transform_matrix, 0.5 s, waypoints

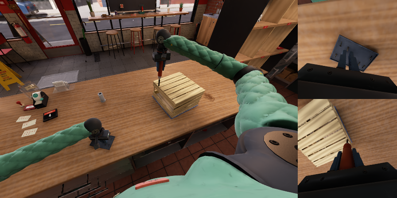R 755 -361 1110, 0 0 -100, 9 100 0, 31. L 519 144 794, 0 0 -100, 34 94 0, 9. Base. Head -21 46. Camera 138 -31 1522, 64 -25 -72, -36 -93 0
right matrix: -0.996 0.088 0.000 0.755 0.088 0.996 0.000 -0.361 0.000 0.000 -1.000 1.110; gripper: 0.031
left matrix: -0.941 0.339 -0.001 0.519 0.339 0.941 -0.003 0.144 0.000 -0.003 -1.000 0.794; gripper: 0.009
base: 0.000 0.000 0.000
head: -0.371 0.802

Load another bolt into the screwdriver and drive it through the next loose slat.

right matrix: -0.996 0.089 -0.001 0.755 0.089 0.996 0.003 -0.361 0.002 0.003 -1.000 1.105; gripper: 0.021
left matrix: -0.941 0.339 -0.001 0.520 0.339 0.941 -0.003 0.144 0.000 -0.003 -1.000 0.783; gripper: 0.010
